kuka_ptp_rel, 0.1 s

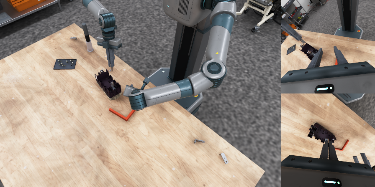R joints 82 32 -87 110 -105 78 -122, 603 -70 197, 18 18 -97, -36 93 11, 4. L joints 76 34 -87 66 129 -91 55, 610 155 180, -49 -56 -66, -53 80 -28, 50. Torso joints 742. Base. Camera 1073 665 1083, -41 -42 -81, -72 69 0

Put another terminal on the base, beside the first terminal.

R: PTP_REL {A1 0.33, A2 -0.15, A3 -0.48, A4 -1.88, A5 1.64, A6 1.97, A7 3.07}
R: GRIP(0.0)
L: PTP_REL {A1 0.08, A2 2.32, A3 -0.61, A4 2.34, A5 -1.91, A6 0.95, A7 -4.46}
SET_torso({t1 1.2})
